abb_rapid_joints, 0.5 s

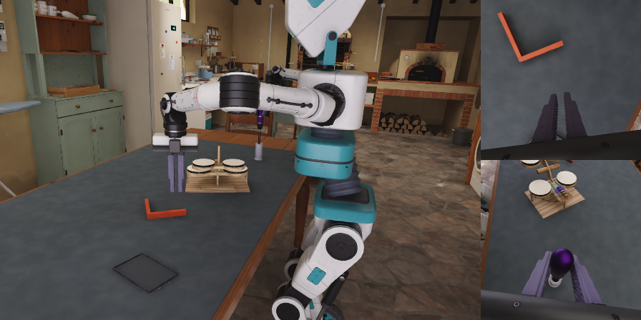R joints 125 85 -121 63 -51 96 89, 410 -532 1012, 19 58 -79, 95 -31 0, 35. L joints 109 59 -117 101 97 -78 151, 458 330 908, 0 1 -100, -92 -38 0, 13. Torso joints 353. Base. Camera -5 1240 1311, 27 -92 -29, -96 -29 4
T_ROB_R: MoveAbsJ [125.1,85.0,-121.5,63.2,-51.3,96.2,89.1], vmax, fine, tool0;
T_ROB_R: g_MoveTo 34.6;
T_ROB_L: MoveAbsJ [109.3,59.2,-117.2,101.3,97.5,-78.2,151.5], vmax, fine, tool0;
T_ROB_L: g_MoveTo 12.7;
Set_torso [353.4];
Set_base [0.0,0.0,0.0];

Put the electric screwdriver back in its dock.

T_ROB_R: MoveAbsJ [117.4,85.6,-123.9,63.8,-47.8,88.8,83.4], vmax, fine, tool0;
T_ROB_R: g_MoveTo 25.0;
T_ROB_L: MoveAbsJ [109.3,59.3,-117.2,101.3,97.4,-78.1,151.4], vmax, fine, tool0;
Set_base [-0.1,0.0,0.0];
